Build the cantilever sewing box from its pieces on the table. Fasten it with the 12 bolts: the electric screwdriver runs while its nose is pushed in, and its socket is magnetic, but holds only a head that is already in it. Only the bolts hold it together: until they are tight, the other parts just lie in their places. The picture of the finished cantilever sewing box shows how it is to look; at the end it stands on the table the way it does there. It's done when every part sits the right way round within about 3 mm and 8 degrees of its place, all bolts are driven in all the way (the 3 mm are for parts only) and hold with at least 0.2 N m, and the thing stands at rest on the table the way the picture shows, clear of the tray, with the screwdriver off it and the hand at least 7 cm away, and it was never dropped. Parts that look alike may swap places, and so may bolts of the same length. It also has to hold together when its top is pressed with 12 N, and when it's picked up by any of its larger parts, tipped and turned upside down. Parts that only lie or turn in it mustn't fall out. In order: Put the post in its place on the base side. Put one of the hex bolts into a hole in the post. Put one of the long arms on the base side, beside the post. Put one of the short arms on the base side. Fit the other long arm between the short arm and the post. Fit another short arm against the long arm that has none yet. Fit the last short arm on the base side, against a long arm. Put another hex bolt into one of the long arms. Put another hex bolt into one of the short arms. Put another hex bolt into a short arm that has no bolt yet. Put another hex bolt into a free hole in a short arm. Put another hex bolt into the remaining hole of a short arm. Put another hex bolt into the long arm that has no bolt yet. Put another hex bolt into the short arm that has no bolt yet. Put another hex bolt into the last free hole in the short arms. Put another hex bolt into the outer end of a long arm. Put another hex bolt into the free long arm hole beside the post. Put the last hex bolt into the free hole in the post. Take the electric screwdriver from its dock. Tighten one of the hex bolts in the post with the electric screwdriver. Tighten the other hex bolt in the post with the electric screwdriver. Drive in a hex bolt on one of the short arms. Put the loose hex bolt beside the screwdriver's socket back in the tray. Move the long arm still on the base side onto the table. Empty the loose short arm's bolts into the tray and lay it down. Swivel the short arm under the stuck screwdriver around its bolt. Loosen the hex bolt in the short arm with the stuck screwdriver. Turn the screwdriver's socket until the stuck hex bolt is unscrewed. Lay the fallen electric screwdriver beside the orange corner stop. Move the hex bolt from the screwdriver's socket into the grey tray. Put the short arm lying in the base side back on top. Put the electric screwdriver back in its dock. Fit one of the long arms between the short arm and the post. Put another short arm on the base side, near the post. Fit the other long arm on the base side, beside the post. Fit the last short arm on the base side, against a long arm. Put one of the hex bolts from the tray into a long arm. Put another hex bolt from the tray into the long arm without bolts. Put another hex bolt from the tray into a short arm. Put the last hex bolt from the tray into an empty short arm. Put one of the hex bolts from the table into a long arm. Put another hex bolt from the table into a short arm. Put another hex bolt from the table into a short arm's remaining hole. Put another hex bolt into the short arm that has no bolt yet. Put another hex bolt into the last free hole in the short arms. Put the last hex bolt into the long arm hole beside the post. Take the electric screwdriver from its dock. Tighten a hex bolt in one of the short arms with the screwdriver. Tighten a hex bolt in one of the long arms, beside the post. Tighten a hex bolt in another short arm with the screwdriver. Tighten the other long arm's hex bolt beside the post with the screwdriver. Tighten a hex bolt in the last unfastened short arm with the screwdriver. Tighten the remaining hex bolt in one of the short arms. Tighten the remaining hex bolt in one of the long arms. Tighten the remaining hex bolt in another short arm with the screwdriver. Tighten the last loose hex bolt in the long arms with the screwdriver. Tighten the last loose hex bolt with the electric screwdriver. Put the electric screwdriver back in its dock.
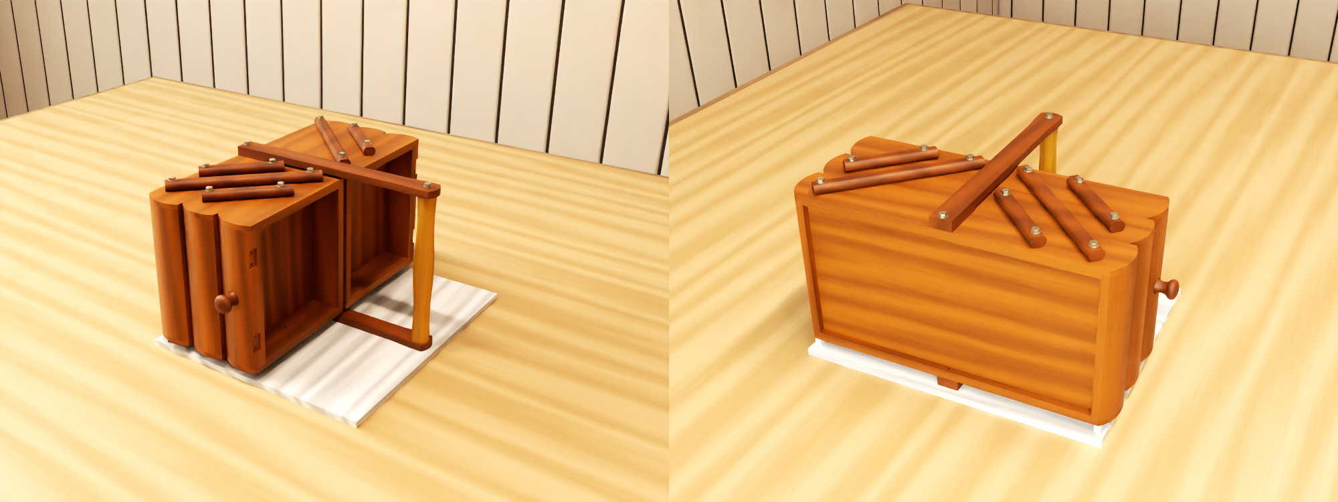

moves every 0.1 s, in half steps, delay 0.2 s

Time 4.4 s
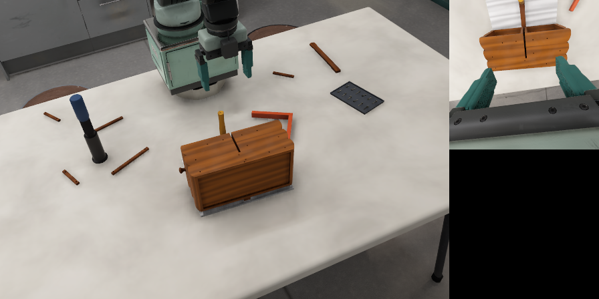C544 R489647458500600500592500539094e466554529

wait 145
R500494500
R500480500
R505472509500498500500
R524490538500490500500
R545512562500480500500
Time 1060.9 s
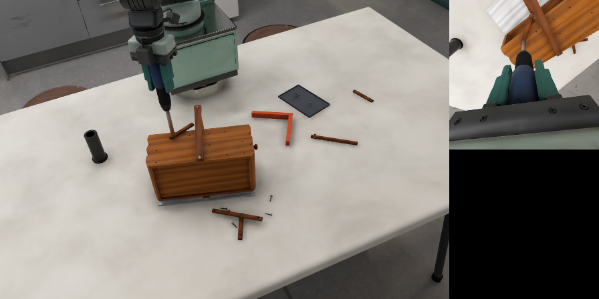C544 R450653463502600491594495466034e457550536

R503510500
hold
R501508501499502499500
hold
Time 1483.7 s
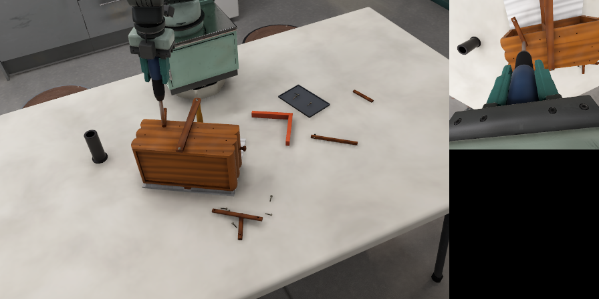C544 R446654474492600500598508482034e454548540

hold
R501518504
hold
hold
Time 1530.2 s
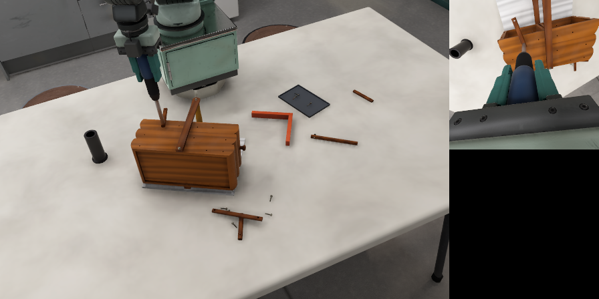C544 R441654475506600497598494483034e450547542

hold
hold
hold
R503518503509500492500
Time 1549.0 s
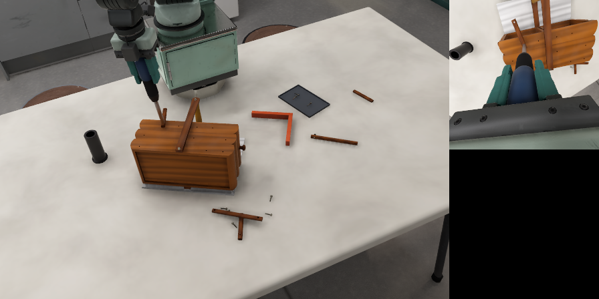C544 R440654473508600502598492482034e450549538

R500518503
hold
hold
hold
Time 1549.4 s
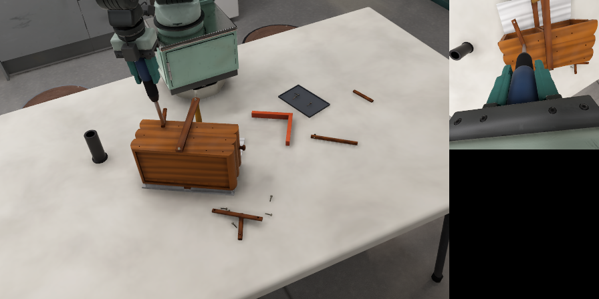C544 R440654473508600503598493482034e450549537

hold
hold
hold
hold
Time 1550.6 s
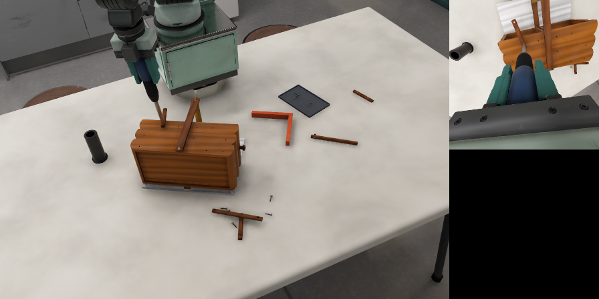C544 R440654473508600503598492482034e450549537

R500518503
hold
hold
hold
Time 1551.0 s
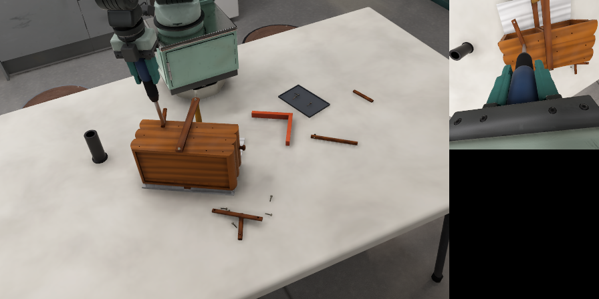C544 R440654473508600503598492482034e450549537

hold
hold
hold
hold
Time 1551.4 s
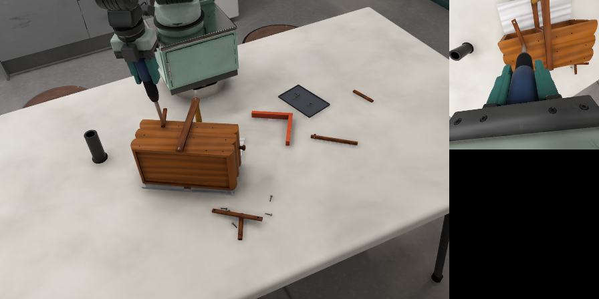C544 R440654473508600503598492482034e450549537

hold
hold
hold
hold
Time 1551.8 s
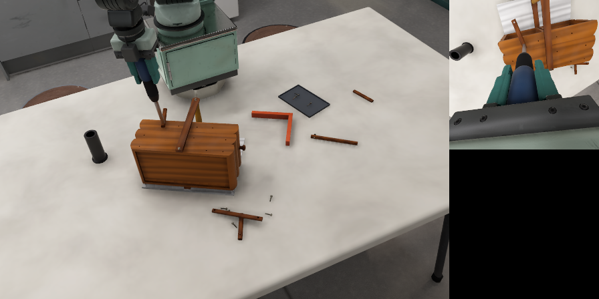C544 R440654473508600503598492482034e449549537

hold
hold
hold
R501516501508500503500
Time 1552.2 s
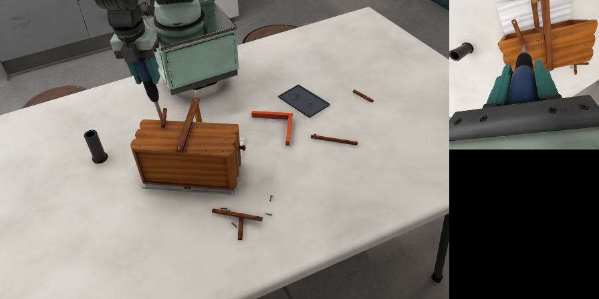C544 R440654473508600503598492482034e449549537

hold
hold
hold
hold
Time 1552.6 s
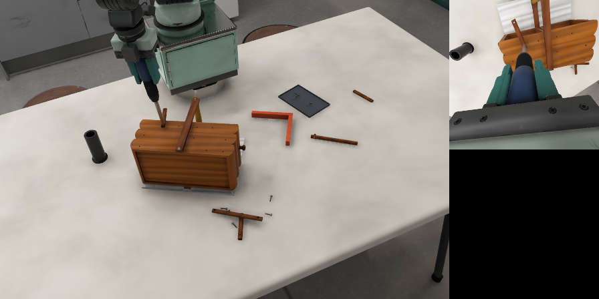C544 R440654473508600503598493482034e450549537

hold
hold
hold
R501516501508498503500
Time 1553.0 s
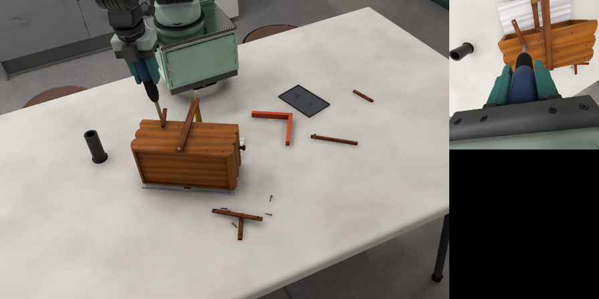C544 R440654473508600504598493482034e450549537

hold
hold
hold
hold
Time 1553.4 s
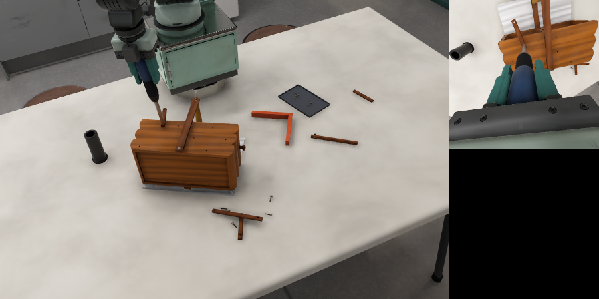C544 R440654473508600504598493483034e450549537

R500518503508500503500
hold
hold
R500516500
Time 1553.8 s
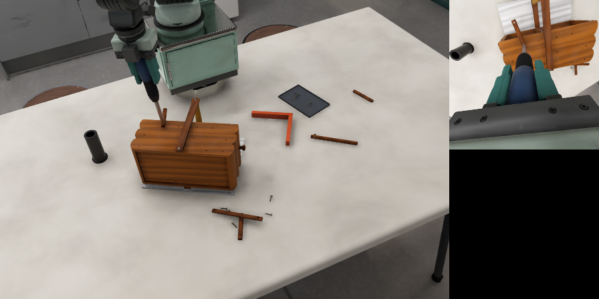C544 R440654473508600504598493482034e450549537

R500516500510500505500
hold
hold
R500518503
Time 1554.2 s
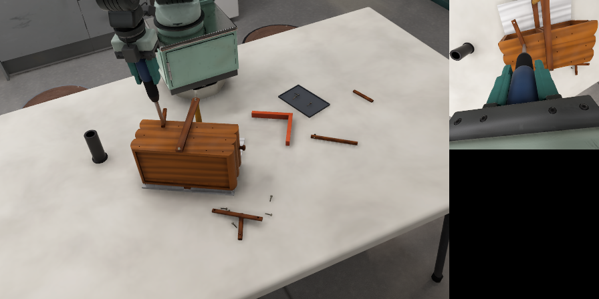C544 R441654473507600505598493482034e450549536

hold
hold
hold
hold
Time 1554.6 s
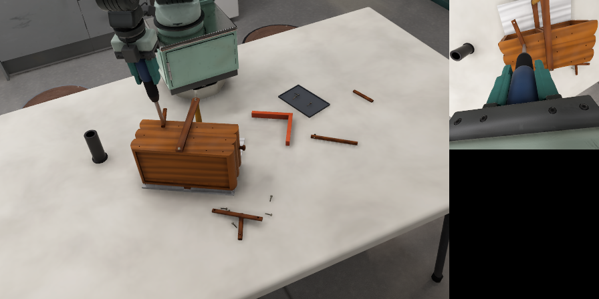C544 R441654473507600505598493482034e450550536

hold
hold
hold
hold
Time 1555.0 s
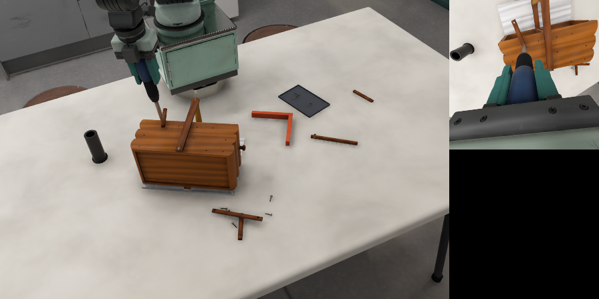C544 R441654473508600505598493482034e450550536

hold
hold
R500516500508498506500
hold
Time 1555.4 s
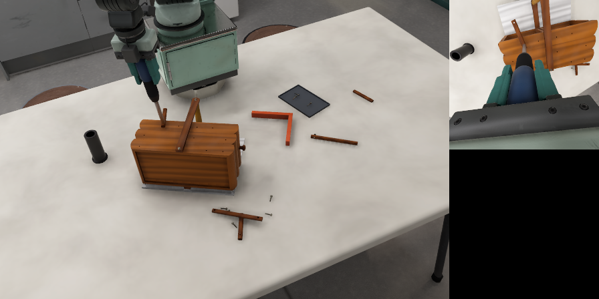C544 R440654473508600505598493482034e450550536

hold
hold
hold
hold
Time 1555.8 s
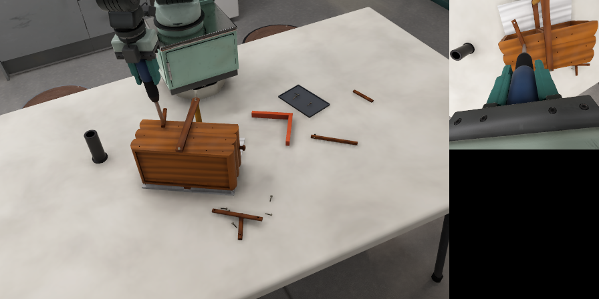C544 R441654473507600505598494482034e450550536

R501518501508500506500
hold
hold
R499516501
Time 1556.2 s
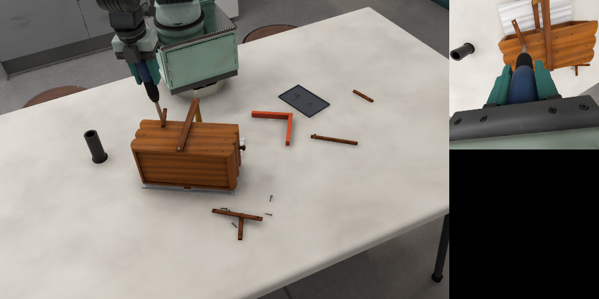C544 R441654473507600505598494482034e450550536

hold
hold
hold
hold
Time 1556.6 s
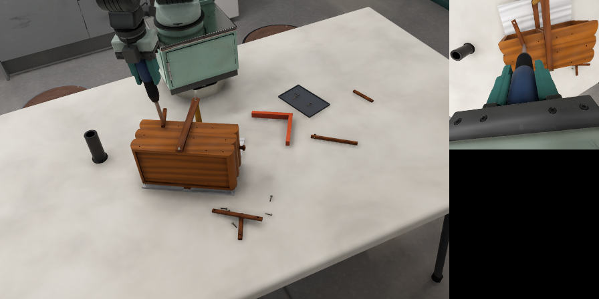C544 R441654472507600505598494482034e450550536

R499518501508498506500
hold
hold
hold
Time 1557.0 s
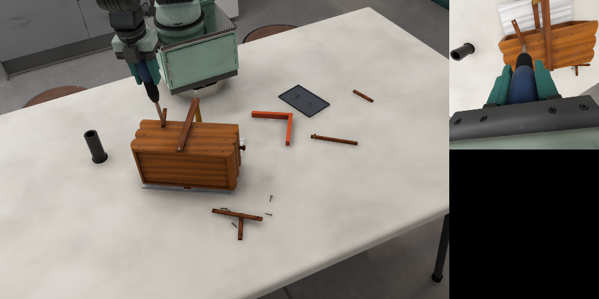C544 R441654472507600506598494483034e450550535

R501516501
hold
R499518501508500506500
R499516501
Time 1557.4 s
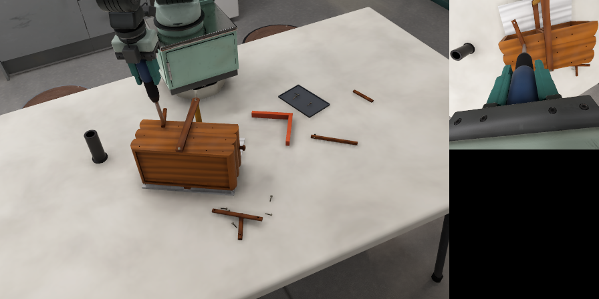C544 R441654472507600506598495483034e450550535

hold
hold
hold
hold
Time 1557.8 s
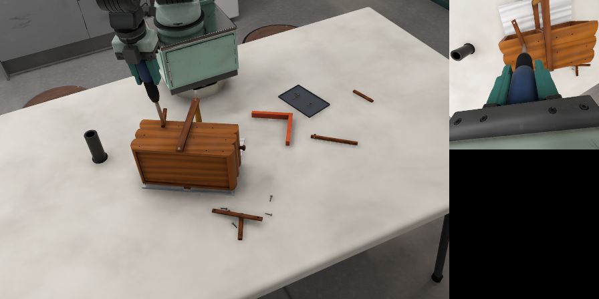C544 R441654472507600506598494482034e450550535

hold
R500516500
hold
hold
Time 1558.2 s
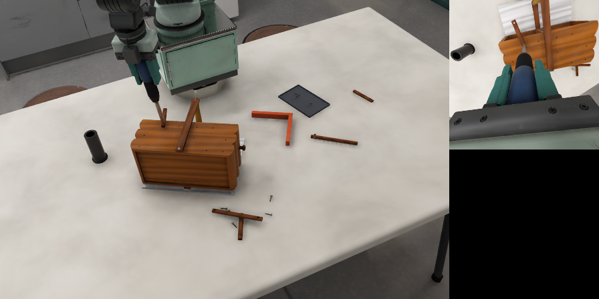C544 R441654472507600506598494482034e450550535

R500518503507500507500
hold
hold
hold
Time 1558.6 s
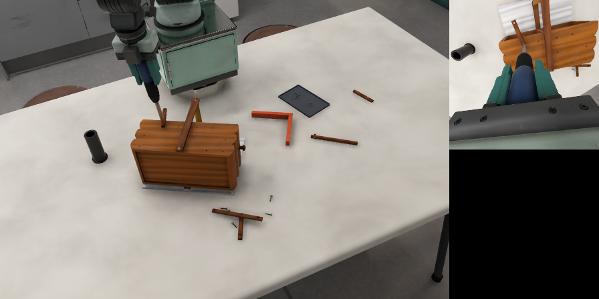C544 R441654472506600506598495482034e450550535

hold
hold
hold
hold
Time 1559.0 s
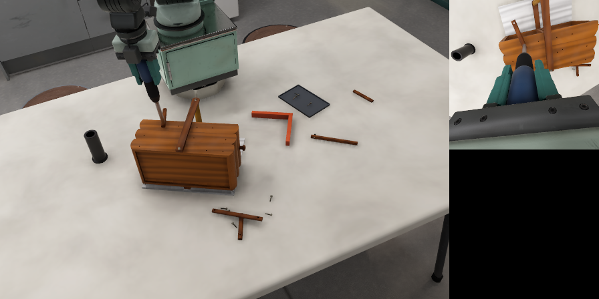C544 R441654472506600506598495482034e450550535

hold
hold
hold
hold
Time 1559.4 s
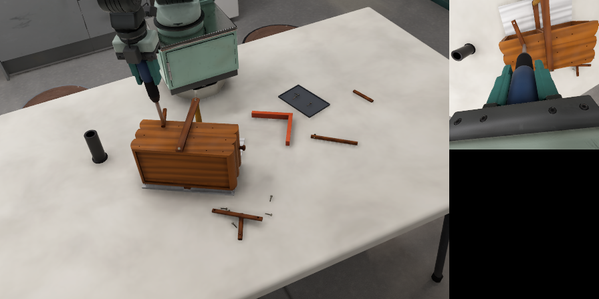C544 R441654472506600506598495482034e450550535

hold
hold
hold
hold
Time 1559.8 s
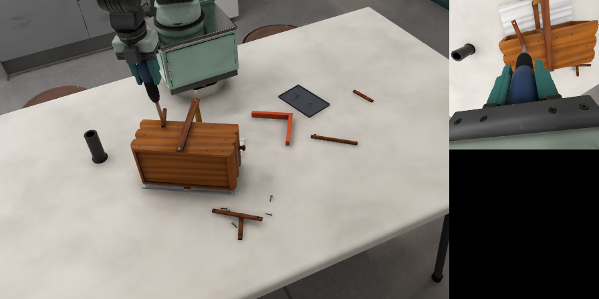C544 R441654472506600507598495482034e450550535

hold
R497516503507498507500
hold
R499516501
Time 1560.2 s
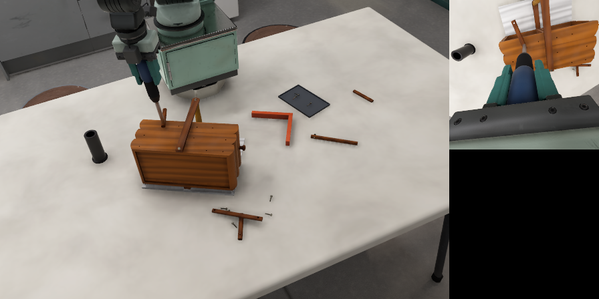C544 R441654472506600507598495482034e450550535

hold
hold
hold
hold
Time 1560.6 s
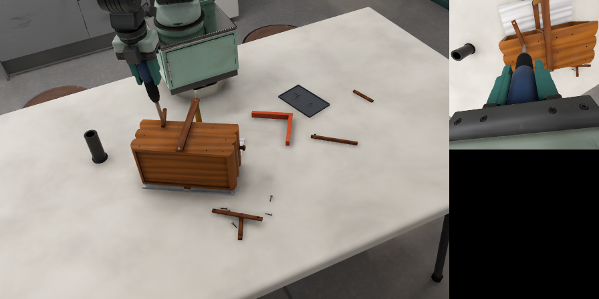C544 R441654472506600507598495482034e450550535

hold
R499516501507500507500
hold
hold
